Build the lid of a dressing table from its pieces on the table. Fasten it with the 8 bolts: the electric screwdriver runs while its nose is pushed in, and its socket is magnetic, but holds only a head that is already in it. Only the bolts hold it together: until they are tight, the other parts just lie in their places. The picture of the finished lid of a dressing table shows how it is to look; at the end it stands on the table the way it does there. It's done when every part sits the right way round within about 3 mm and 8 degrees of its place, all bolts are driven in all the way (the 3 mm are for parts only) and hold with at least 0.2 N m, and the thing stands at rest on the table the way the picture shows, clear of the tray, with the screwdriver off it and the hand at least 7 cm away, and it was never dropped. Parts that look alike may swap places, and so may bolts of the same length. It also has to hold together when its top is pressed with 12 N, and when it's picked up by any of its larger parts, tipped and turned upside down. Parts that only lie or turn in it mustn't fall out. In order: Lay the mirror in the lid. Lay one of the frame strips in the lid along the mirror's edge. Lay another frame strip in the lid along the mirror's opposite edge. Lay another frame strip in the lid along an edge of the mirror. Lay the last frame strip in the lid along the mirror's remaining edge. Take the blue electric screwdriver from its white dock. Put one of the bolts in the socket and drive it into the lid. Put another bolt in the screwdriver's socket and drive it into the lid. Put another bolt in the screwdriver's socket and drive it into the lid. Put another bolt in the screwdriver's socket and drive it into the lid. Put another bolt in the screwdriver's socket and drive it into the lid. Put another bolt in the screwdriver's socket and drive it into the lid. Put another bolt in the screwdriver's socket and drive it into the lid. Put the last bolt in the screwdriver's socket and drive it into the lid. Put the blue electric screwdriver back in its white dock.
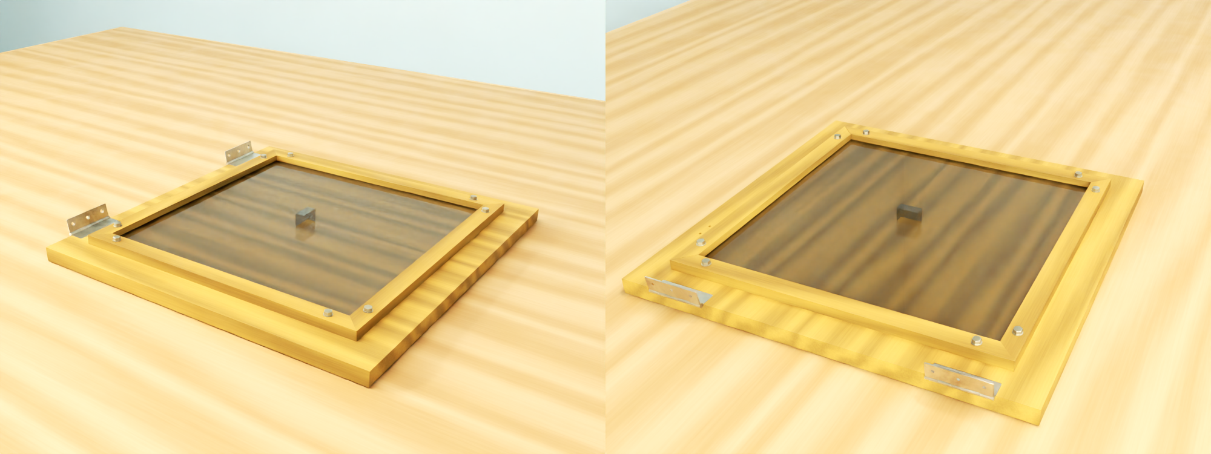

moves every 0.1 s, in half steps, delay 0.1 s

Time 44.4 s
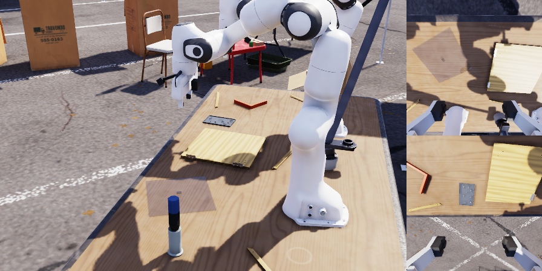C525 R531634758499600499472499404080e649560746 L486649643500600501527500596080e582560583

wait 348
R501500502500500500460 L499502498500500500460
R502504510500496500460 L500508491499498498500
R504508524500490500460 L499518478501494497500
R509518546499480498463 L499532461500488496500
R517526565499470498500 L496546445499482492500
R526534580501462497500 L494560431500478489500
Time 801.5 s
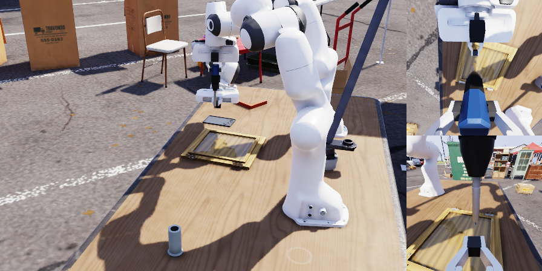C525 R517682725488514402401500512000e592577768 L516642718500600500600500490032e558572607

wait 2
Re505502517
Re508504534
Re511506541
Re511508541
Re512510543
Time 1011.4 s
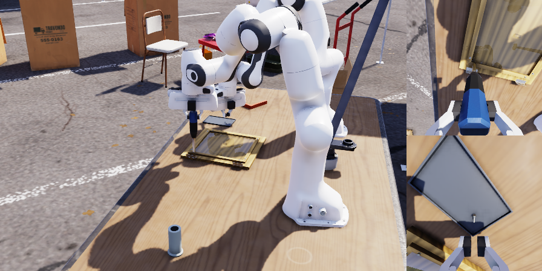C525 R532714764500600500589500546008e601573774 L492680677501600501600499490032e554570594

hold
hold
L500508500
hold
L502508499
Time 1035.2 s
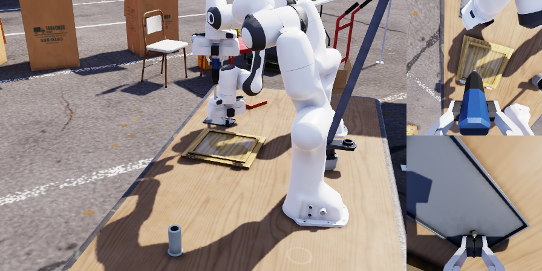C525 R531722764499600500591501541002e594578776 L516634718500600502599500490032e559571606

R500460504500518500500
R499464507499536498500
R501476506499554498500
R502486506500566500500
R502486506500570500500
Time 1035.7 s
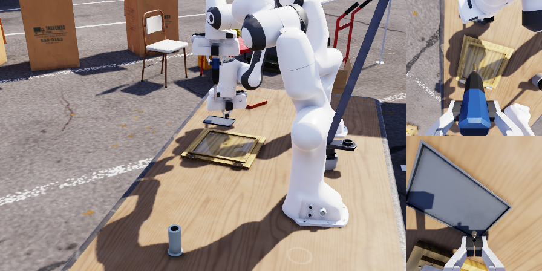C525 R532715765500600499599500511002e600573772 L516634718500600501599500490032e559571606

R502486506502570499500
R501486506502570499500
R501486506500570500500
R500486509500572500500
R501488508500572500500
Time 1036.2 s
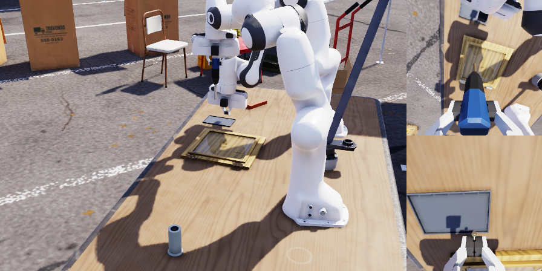C525 R532711767499600499585500447002e602570767 L516634718500600501599500490032e559571606

R501486508502570499500
R501486508502570499500
R501486506500570500500
R501488506500572500500
R500488504500572500500
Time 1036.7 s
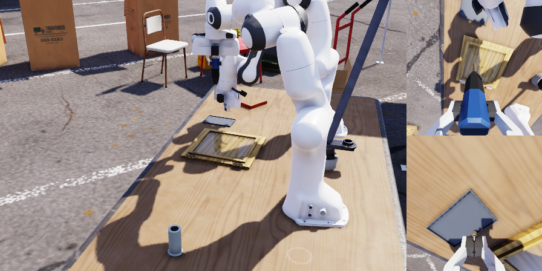C525 R532707769499600500534500406002e605568762 L516634718500600501599500490032e559571606

R501486506500570500500
R501486508500570500500
R501488506499572498500
R500486504499572498500
R497482497494570496500
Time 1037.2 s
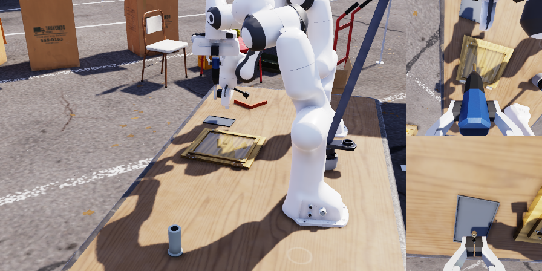C525 R532704770499600499468499405002e607567759 L516634718500600501599500490032e559571606

R494482487486568493500
R490480472474562485500
R486476458463556481500
R482472444451546478500
R480470434442536477500
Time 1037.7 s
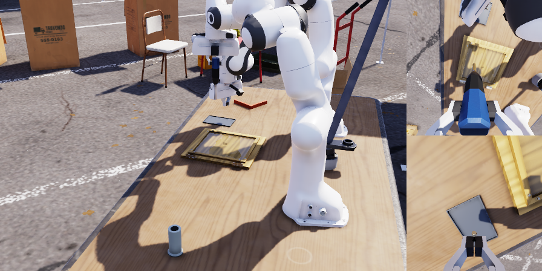C525 R530699763505597477421490440002e608566759 L516634718500600502599500490032e559571606

R478468429438532477500
R475468428436530478500
R473468429434530479500
R474468431432532479500
R476468430432532479500e471528543
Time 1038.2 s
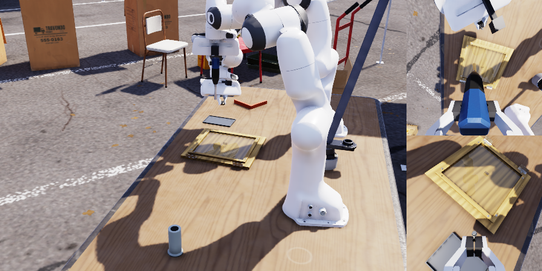C525 R524691745508569428405484474002e601571766 L516634718500600502599500490032e559571606

R477468432434532479500
R476468434437530480500
R477470436442528482500
R481480441458520488500
R490492441473512494500
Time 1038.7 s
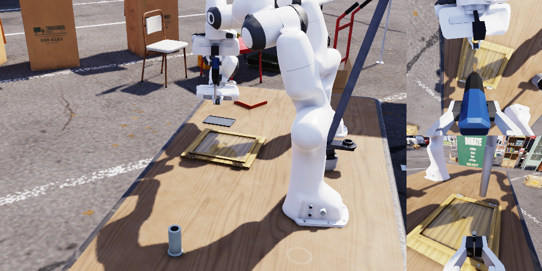C525 R518683728493522403400497506002e594577773 L516634718500600502599500490032e559571606

R496500450486506497500
R499504461
R499504477
hold
hold
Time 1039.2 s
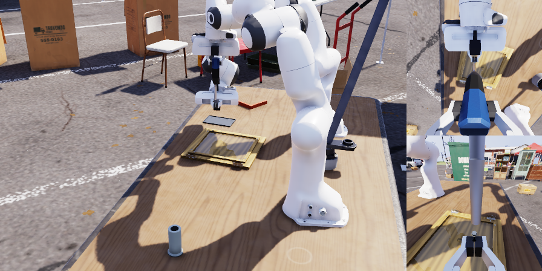C525 R516683718490513401401500510002e592579773 L516634718500600501599500490032e559571606

hold
R500500500500502500500
hold
hold
hold
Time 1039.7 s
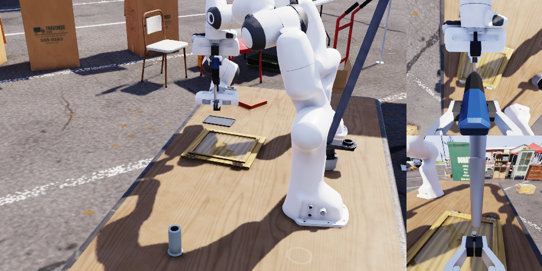C525 R516683718489513402401500511002e592579772 L516634718500600502599500490032e559571606

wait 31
L500502500
L504510498
L505518496
L503516497
R500498500 L499510498
L500506500
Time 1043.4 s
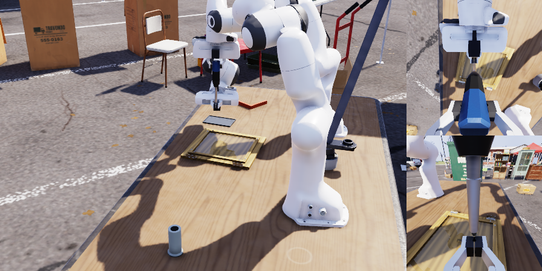C525 R516683718489513402401500511002e592578772 L516638718500600502599500490032e559571606

L500504500
L500504500
L500504500
L500506500
L500506500
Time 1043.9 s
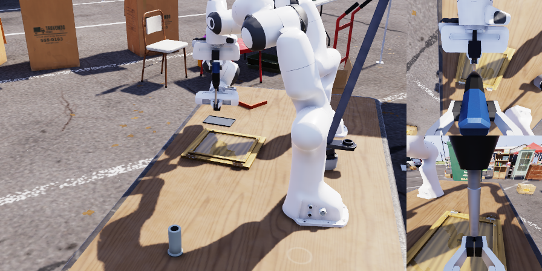C525 R516683718489513402401500511002e592578772 L517639718500600502599500490032e559571606

hold
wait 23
L502504499
hold
hold
hold
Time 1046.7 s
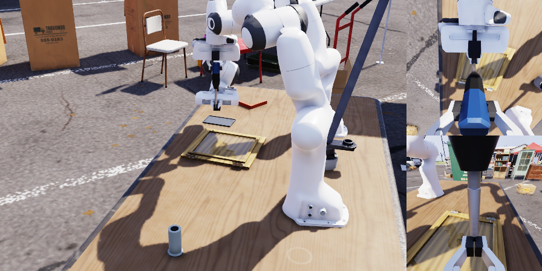C525 R516683718489513402401500511002e592579772 L517639718500600502599500490032e559571606

hold
L500504500
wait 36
L500506500
L501512502
L501518502
L501516502
R500496500 L500510500
L500500500e492502497
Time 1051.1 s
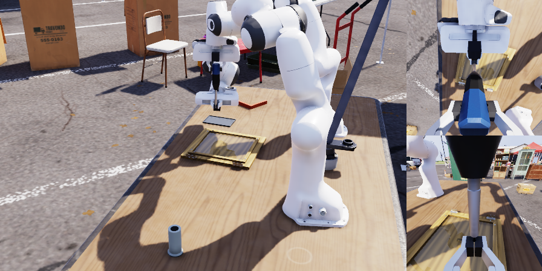C525 R516683718489514402401500511002e592579772 L517641718500600501600500490032e559572606

L500494500
L500496500
hold
hold
hold
hold
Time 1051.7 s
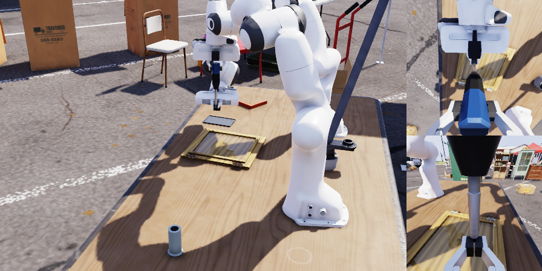C525 R516683718489513402401500511002e592578772 L517640718500600501600500490032e558572606

hold
hold
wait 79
R500500500500500500515
R500500500500500500511
hold
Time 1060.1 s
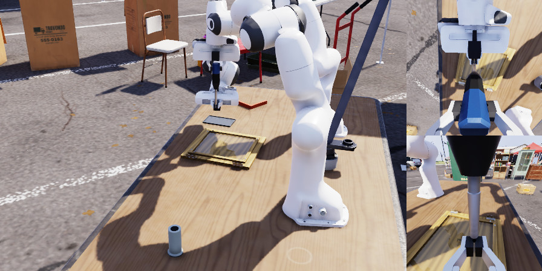C525 R516683718489513402401500511013e592578772 L517640718500600501599500490032e558572606

hold
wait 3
R501498508
R502496519
R506494539 L500488500
R510492559 L501476502
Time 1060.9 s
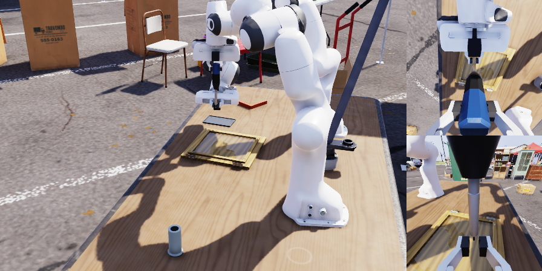C525 R517682720489513402401500511013e593578773 L517640718500600501599500490032e558572606

R518488582 L509474500
R529484597 L523486499
R533484601 L545508498
R532488599500500500500 L565532498
R529490597 L581552495
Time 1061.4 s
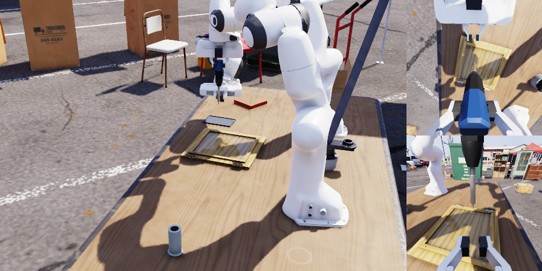C525 R523679743488514402401500512013e600576778 L523639718500600502600500490032e562569604

R527490597 L586560493
R525488594 L590562491
R525486587 L590564491
R520490566 L591562493
R516494541 L590560496
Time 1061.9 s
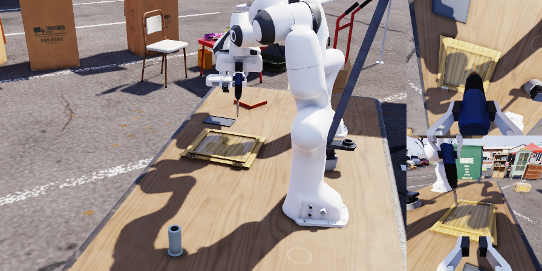C525 R530676767488514402401500512013e604576784 L546655716500600502600500490032e569567604

R510498518 L575558498
L557560497
L533552496
L514538498
L504526500
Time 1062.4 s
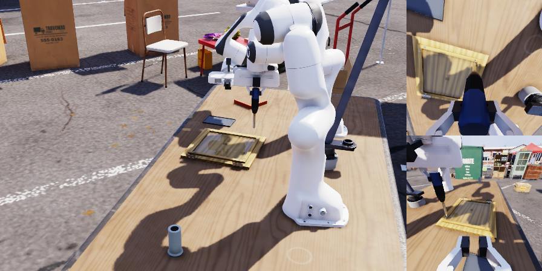C525 R532675771488514402401500512013e604576785 L561670716500600501600500490032e568568607

L500520500
L501514502
L499508503
L501504502
L500500500
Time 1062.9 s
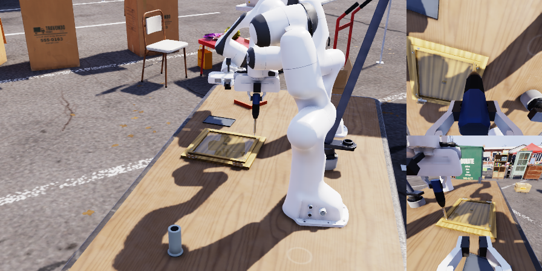C525 R532675771489514402401500512013e604576785 L561675716500600501600500490032e566570609

hold
hold
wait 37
L499500503
hold
L498502501
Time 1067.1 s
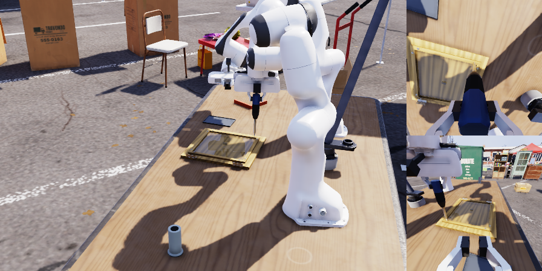C525 R532675771488514402401500512013e604576785 L561675716500600501600500490032e566570609

L500502500
hold
L502502499
L500504500
L500504500
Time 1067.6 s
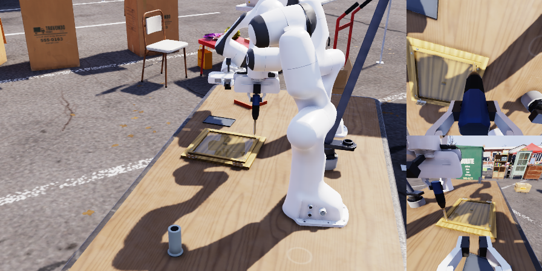C525 R532675771488514402401500512013e604576785 L561676716500600501600500490032e566570610

hold
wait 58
L500500500
L500504500
L500510500
L500512500
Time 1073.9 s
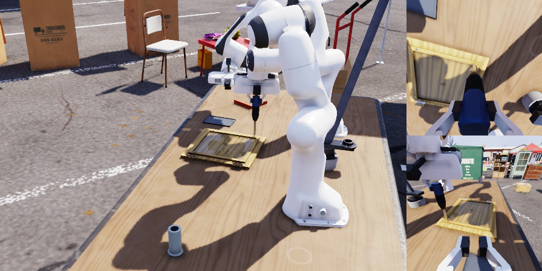C525 R532675771488514402401500512013e604576785 L561678716500600501600500490032e565571610

L500510500
L500510500
L500512500
L500510500
L500510500
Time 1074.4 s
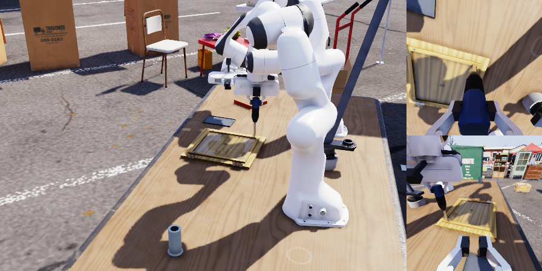C525 R532675771488514402401500512013e604576785 L561679716501600501600500490032e564572611

hold
hold
hold
hold
hold
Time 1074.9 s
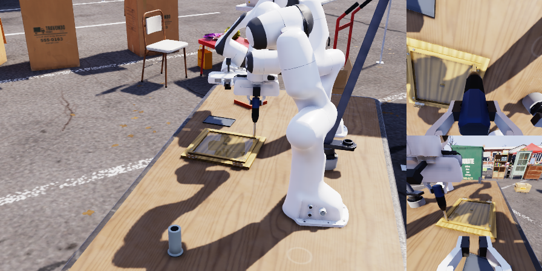C525 R532675771488514402401500512013e604576785 L561679716501600501600500490032e564572611

hold
L501508497
hold
hold
L500508500
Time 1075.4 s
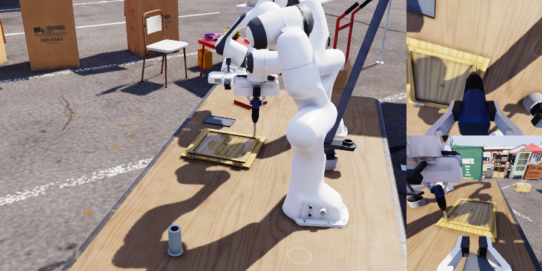C525 R532675771488514402401500512013e604576785 L561679716500600501600500490032e564572611

hold
hold
L501508497
L501510497
hold
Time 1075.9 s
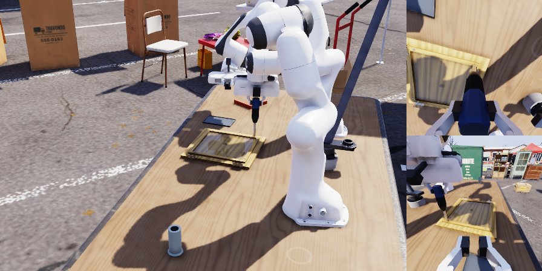C525 R532675771488514402401500512013e604576785 L561680716500600501600500490032e564572611

hold
hold
hold
L499510498
hold
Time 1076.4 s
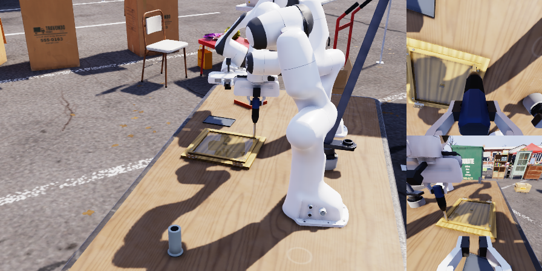C525 R532675771488514402401500512013e604576785 L561680716500600501600500490032e564572611

hold
L502510499
hold
hold
L499510498
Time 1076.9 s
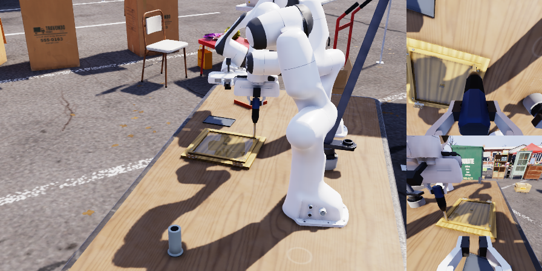C525 R532675771488514402401500512013e604576785 L561680716500600501600500490032e564572612

hold
L499510498
L499510498
hold
hold
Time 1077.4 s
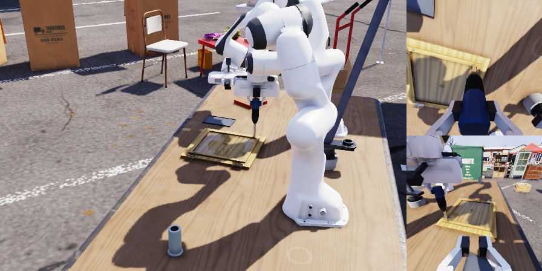C525 R532675771488514402401500512013e604576785 L561680716501600501600499490032e564572612

L500508500
hold
hold
hold
hold
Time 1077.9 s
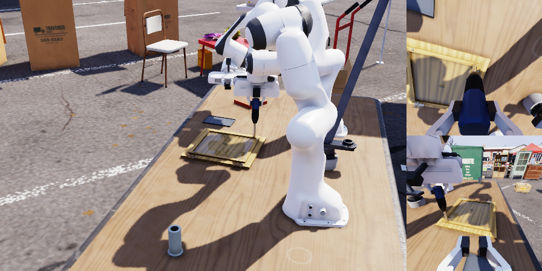C525 R532675771488514402401500512013e604576785 L561680716501600501600500490032e563572612

hold
hold
hold
hold
hold
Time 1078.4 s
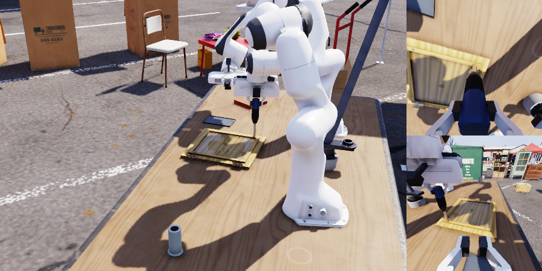C525 R532675771488514402401500512013e604576785 L561680716500600501600500490032e564572612

hold
hold
hold
hold
hold
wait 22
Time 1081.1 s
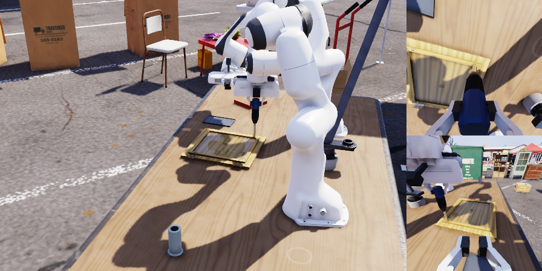C525 R532675771488514402401500512013e604576785 L561680716501600501600500490032e563572612

hold
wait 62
L500502500
L499490498
L498474496
L498458494
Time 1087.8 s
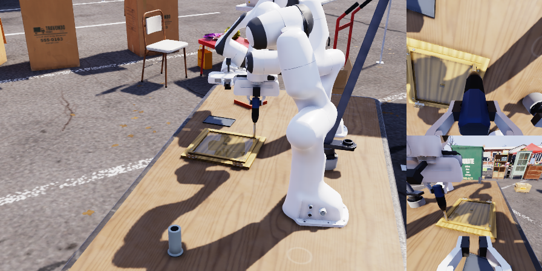C525 R532675771488514402401500512013e604576785 L561678716501600502600500490032e565571610

L493450483
L481456460
L474468435
L465474415
L460478404
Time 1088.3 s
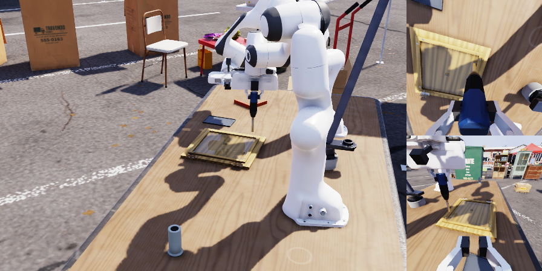C525 R532675771489514402401500512013e604576785 L556669704500600502599500490032e579563599

L458476403
L460476402
L461480399
L460480398
L456478399e572510460
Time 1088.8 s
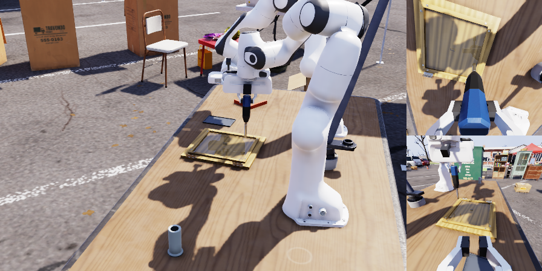C525 R532675771489514402401500512013e604576785 L546664678500600502599500490032e605561587

L457474401
L459476400
L461476399
L458480398
L456480399e541516478
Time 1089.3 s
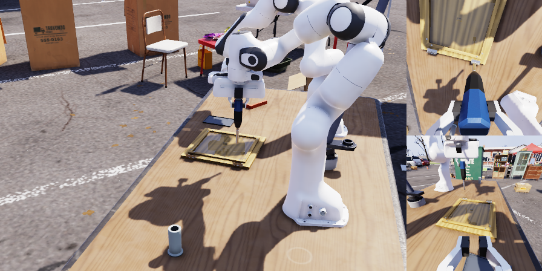C525 R532675771489514402401500512013e604576785 L535658652500600503599500490032e619565577

L455482397
L458480398498498501500
L461482399498494501500
L461482401498488501500
L460484402497482499500e518510512
